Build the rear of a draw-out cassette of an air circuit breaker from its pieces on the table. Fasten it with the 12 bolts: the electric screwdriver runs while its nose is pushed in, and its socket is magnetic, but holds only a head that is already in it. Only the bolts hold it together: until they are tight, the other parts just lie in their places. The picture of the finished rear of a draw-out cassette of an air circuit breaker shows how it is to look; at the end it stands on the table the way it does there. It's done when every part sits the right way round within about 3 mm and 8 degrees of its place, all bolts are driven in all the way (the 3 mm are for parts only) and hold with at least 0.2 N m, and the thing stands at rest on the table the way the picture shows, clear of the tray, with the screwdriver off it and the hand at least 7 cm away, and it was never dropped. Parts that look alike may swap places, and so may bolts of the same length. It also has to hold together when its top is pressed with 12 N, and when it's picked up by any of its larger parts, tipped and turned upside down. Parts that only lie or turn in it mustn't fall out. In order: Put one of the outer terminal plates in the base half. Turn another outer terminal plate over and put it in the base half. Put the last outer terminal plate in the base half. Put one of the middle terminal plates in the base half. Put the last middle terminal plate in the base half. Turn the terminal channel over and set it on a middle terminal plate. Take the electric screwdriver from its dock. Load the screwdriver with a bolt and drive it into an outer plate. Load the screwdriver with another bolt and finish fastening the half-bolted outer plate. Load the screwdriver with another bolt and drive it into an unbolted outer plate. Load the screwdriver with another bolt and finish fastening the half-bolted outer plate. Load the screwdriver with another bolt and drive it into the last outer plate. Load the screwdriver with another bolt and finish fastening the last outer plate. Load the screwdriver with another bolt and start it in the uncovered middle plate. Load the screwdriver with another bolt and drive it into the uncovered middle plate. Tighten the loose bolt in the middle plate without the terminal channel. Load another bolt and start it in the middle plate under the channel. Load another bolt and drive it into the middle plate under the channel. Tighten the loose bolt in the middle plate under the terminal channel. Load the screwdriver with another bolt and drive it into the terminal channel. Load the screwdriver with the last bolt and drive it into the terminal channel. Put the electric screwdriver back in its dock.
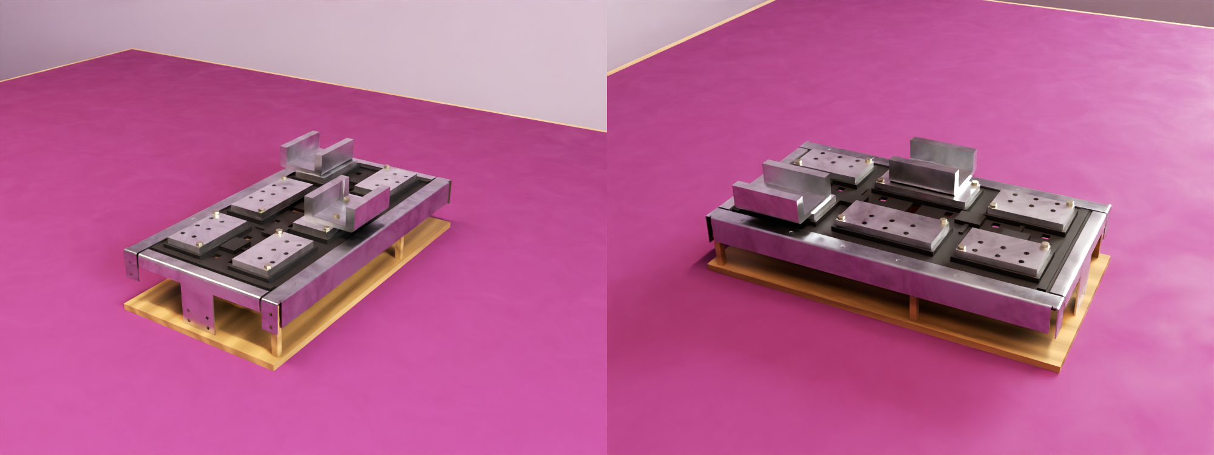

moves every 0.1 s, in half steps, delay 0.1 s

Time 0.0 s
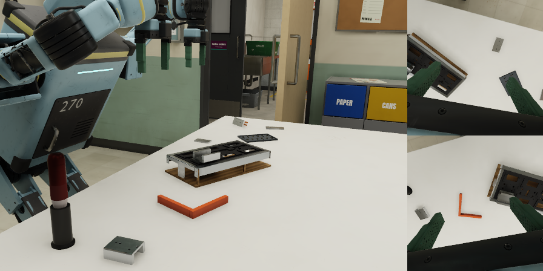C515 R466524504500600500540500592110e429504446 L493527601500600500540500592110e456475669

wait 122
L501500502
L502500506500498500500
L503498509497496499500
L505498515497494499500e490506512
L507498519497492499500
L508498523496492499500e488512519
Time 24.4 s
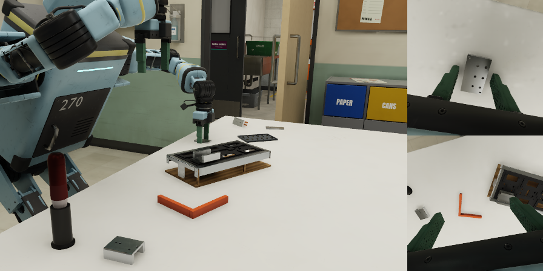C515 R466524504500600500540500592110e429504446 L501607627499600500542501591053e459527687

L500500500500500500460
L500500500500500500460
L500500500500500500490
L500500500500500500490
L500500500500500500490
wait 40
R500500500500500500472
R497498492500504500500 L500496500
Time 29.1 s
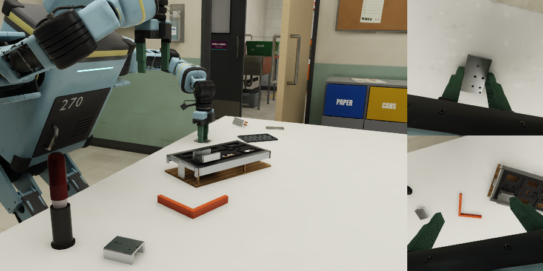C515 R466524504500600500540500592110e429504446 L501607627499600500542501591036e459527687

R492494484500508500500e483486487 L500490500
R483492470500514500500e463472473 L499476498500498500500
R474494456500522500500e444464463 L499464496500496500500
R468500439500530500500e426462452 L502450489500492500500
R465508425500536500500e410462449 L508442480500486500500
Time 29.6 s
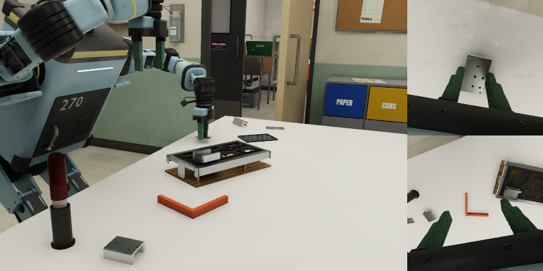C515 R463523498500600500550500587082e422499440 L501602627499600500541501591036e458527688

R463514420500538500500e410480449 L517438464500478500500
R461520420500538500500 L520442450500470500500
R462522424500538500500 L527446437500466500500e556490461
R462524424500538500500 L530452430500464500500
R462526422500538500500 L530460423500464500500
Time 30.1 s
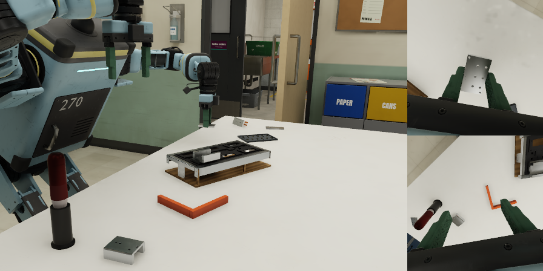C515 R453527477500600500577500564082e400496427 L506586616500600499519501598036e466525682

R460530419501538502500 L529468422501464502500e567492438
R461530420500538500500e425532476 L532470418500464500500
R462530422500538500500 L534472418500464500500
R460530423500538500500 L534478416499464498500
R459540421499538503500 L534488416500464500500
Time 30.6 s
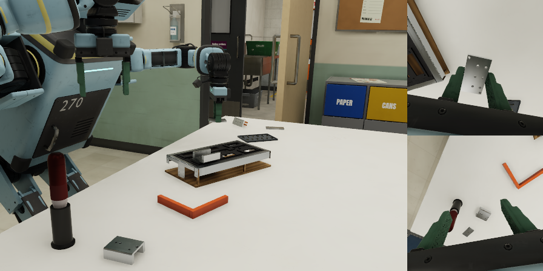C515 R443534456501600501594499533082e380505418 L515577594499600500485500599036e484522665

R462536422498538501500 L534492416500464500500
R462534424500538500500 L532498416500464500500
R463536426500538500500e436522499 L528512424499466498500
R464538428500536500500 L524528436499468498500
R464538428498536501500 L519540453499474498500
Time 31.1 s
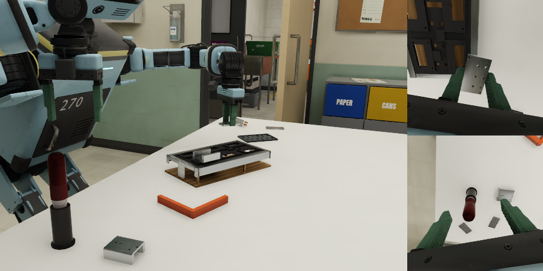C515 R433545435500600501600500497082e362514416 L524576572499600500453500588036e496521644

R462540429498538501500 L513550470500482500500
R464540428500538500500 L509544484498490501500
R464540428500538500500 L504536492498494501500
R462542431498538501500 L501526497
R463546432497538499500 L500518500
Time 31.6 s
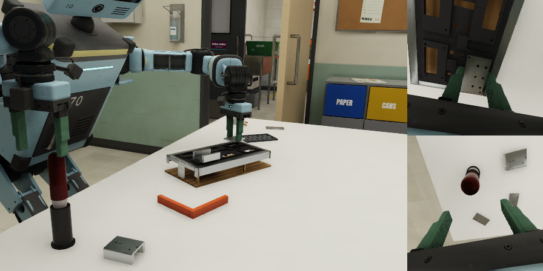C515 R424556415500600501593501462082e349519417 L528588564499600499439500579036e498526636

R467548431499538498500 L498508501
R467550431500538500500 L498502501
R468554435500538500500
R468556439498538501500
R471560442498538501500
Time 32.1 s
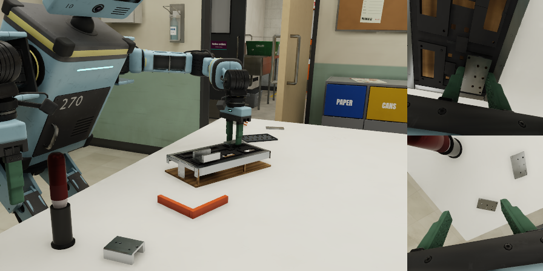C515 R415569396500600501573501432082e342522419 L528590564499600499439500579036e498527636

R475564447498538501500
R482570455500534500500
R485572465499530498500
R492564477499522498500
R493552487498514501500
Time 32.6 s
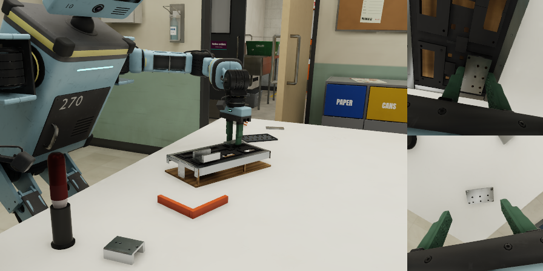C515 R409587382500600501547501412082e342524419 L528590564499600499439500579036e498527636

R496536495498508501500
R497522497
R497510499
R500504500
hold
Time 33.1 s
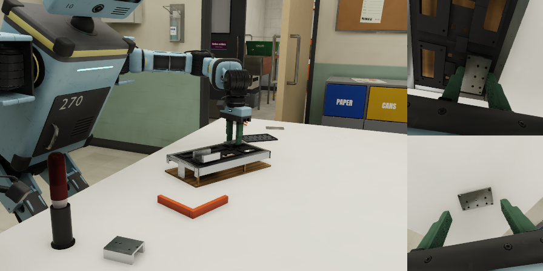C515 R408596380500600500540500408082e343525419 L528590564499600499439500579036e498527636

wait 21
L500500500
L503502501
L502504499
L500504500
L500504500
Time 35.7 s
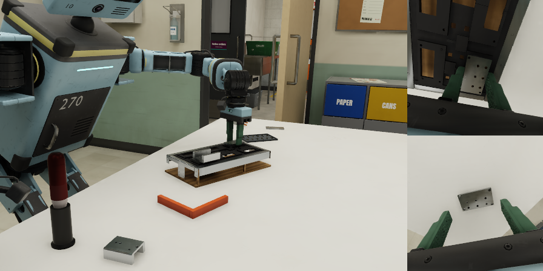C515 R408596380500600500540500408082e343525419 L528591564499600499439500579036e498527636

L500504500
hold
hold
hold
L500500500500498500500
hold
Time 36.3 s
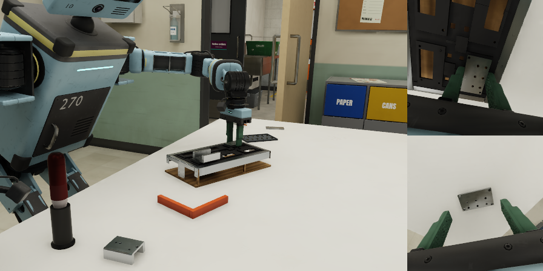C515 R408596380500600500540500408082e343525419 L528591564499600499439500579036e498528636

L500500500500500500500
hold
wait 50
L500500500500500500514
L500500500500500500510
hold
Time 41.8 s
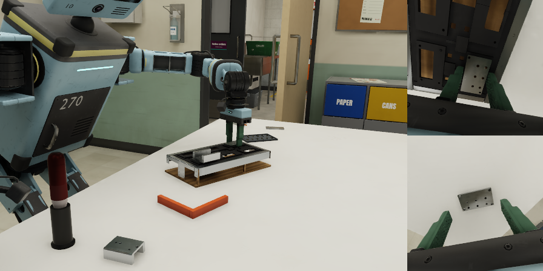C515 R408596380500600500540500408082e343525419 L528591564500600499439500579046e498528636

hold
R500504500 L500496500
R500510500 L500490500
R502520499 L500482500
R502530499 L501474502
R502534499 L501468502
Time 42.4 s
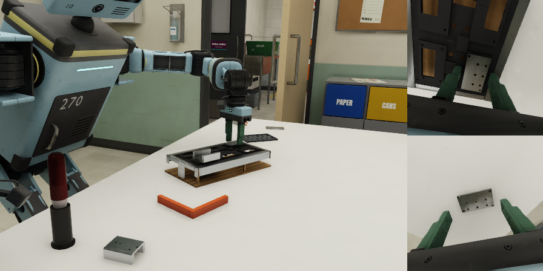C515 R408599380500600500540500408082e344525419 L528589564500600499439500579046e498527636

R501532497500498500500 L501464502
R501528497 L500468500
R501518497 L500480500
R502510499 L500490500
hold
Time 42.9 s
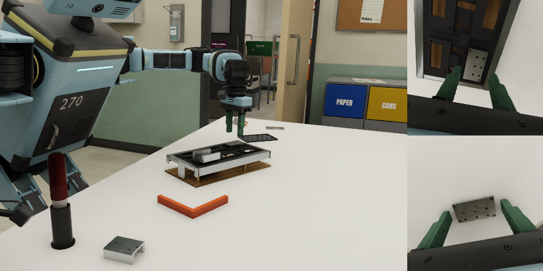C515 R408606380500600500541500409082e346527418 L528581565500600499439500579046e498524636

hold
hold
R500500500499500498460
R500500500500500500460
R500500500500500500460
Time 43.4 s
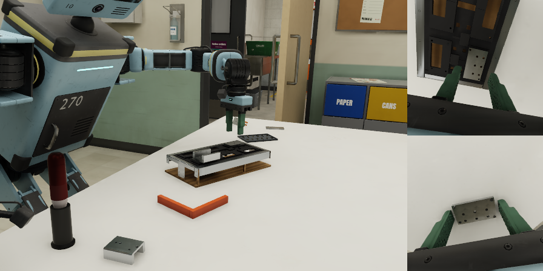C515 R408607380500600500541500409067e346527418 L528581565499600499439500579046e498524636

R502500499500500500490
R500500500500500500490
R500500500500500500490
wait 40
L500500500500500500507
R500496500 L498496494498500501500
R500490500 L493492487494500502500
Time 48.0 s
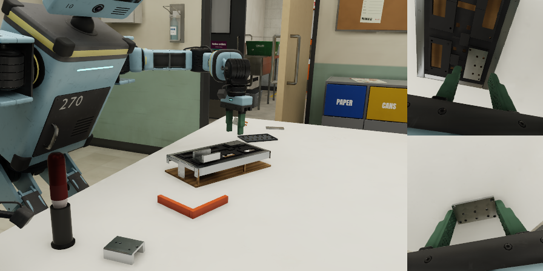C515 R408607380500600500541500409065e346527418 L528581565499600499439500579049e498524636

R500476500502500499500 L485484476487500505500
R501464502504500499500 L476474464480500509500
R505446507507502495500 L466466453473500514500
R508430510513504493500 L459460445469500515500
R512418517519504493500 L457458439467500514500
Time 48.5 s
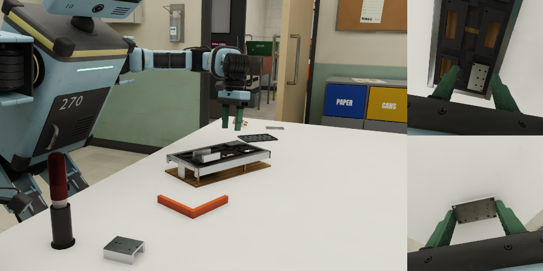C515 R409599381502600503540502409065e344526419 L523575557493599485438508578053e498524637

R518410527524504491500 L459458438465502515500
R528406537528506488500 L459458438466502517500
R534406543529506487500 L459456438466500517500e500508500
R538410548530506489500 L456452437466500517500
R538416554530506489500 L456452437465500515500
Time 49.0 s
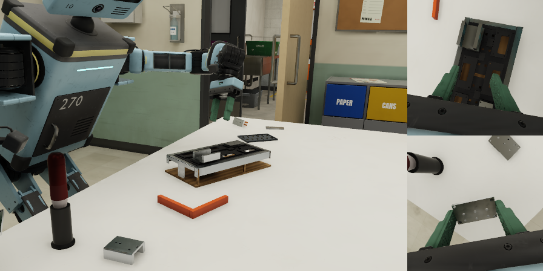C515 R415575389511596525537519409065e345523418 L512564540480587455437524574053e498527637

R540420560530506489500 L456454435465500515500
R546424562532504489500 L456454437466502517500
R551426565532504489500 L458452436466502517500
R554426568532506489500 L461454438465500515500
R555428572531506491500e520486495 L459454438465500515500e500524481
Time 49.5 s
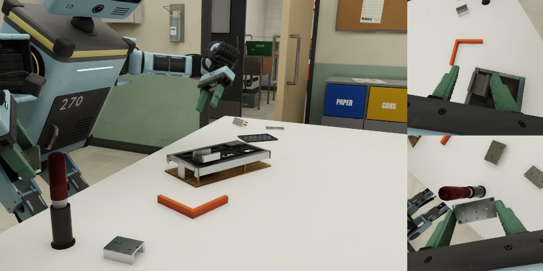C515 R426553405522584550535541416065e350522417 L501551522469565430433537564053e499532634

R556432573531504491500 L457454439466500517500
R557436577532504489500 L459456438465500515500
R558442579533504490500 L460460440465500515500
R558444579533504490500 L459458438466500517500
R561450580531504491500 L459462438466500517500
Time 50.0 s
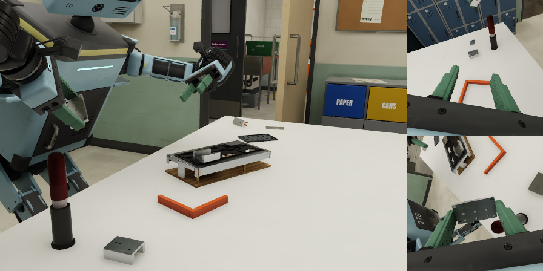C515 R441535426531564571536561429065e356520416 L490538505463534414427547550053e499540626

R561458580531504491500 L463466439467500514500
R559464581533504490500e522500496 L467472442471500513500
R559470583533504490500 L472480446476500511500
R562478584533504490500 L478488455484498508500
R562490584533502490500 L484494467491498503500
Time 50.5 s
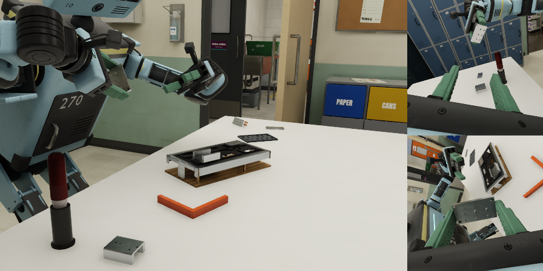C515 R457523449537538585539576449065e363520415 L481530489460504409422550537053e496552612

R559500583533502490500 L490496478496500501500e501500480
R554512579531502491500e536520500 L494500489
R548524574529502492500
R538528565523502494500
R530532555518502496500
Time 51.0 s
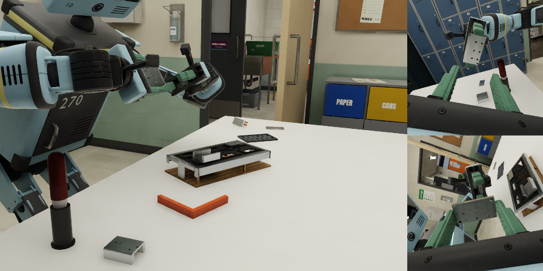C515 R472524471540509591544585472065e373526416 L478529483460500408421550534053e495553607

R520520538509502497500
R510512522504500499500
R503504509502500499500
hold
R500500500
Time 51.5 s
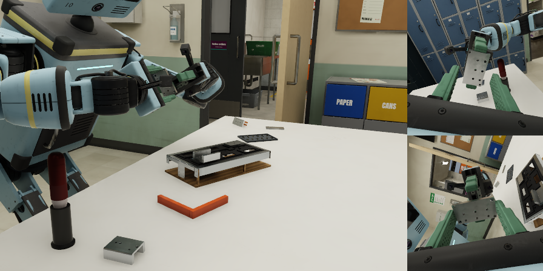C515 R476529480540500592546587480065e378531416 L478529483460500408421550534053e495553607

hold
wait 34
L499500496
L498500494
L495500491
L494498489
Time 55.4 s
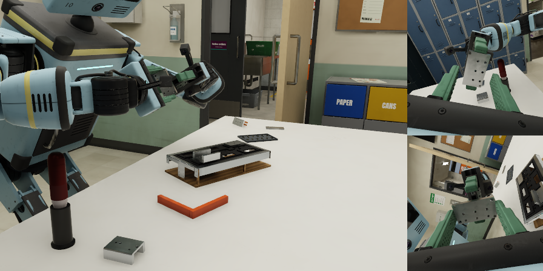C515 R476529480540500591546587480065e378531416 L478529482460500408421550534053e495553607

L493498486
L493498486
L494500489
L495500493
hold
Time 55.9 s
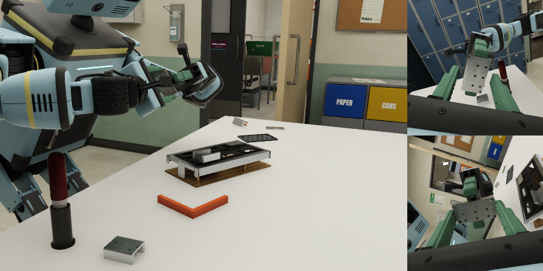C515 R476529480540500591546587480065e378531416 L476529479460500408421550534053e495552603

hold
L500500500500500500460
L500500500500500500460
L500500500500500500460
L500500500500500500464
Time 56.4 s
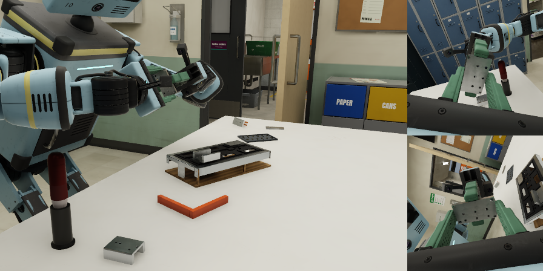C515 R476529480540500591546587480065e378531416 L476529479460500408421550534036e495552603

hold
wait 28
R500500500500500500514
hold
hold
hold
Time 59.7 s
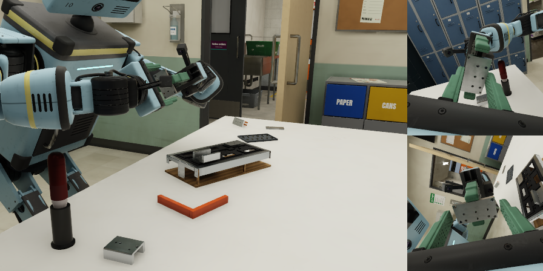C515 R476529480540500591546587480079e378531416 L476529479460500408421550534036e495552603

R499500498
R497500491
R491500482 L501498504
R487502471496500499500 L503500508502500499500
R481506460489500500473 L508502516506500498500
R477512447482498498500 L514506527511500496500
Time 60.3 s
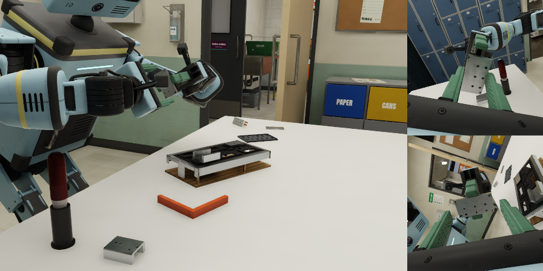C515 R474529475540502591546586478078e376530416 L476529480460501408421550535036e495552604

R475520437476498498500 L515510537518500491500
R475526435468498499500e478478497 L518518545526500489500
R474530433463496498500 L518524551531500487500
R476530432463494498500 L517530553533502486500
R478534432463494498500 L515530554534502483500
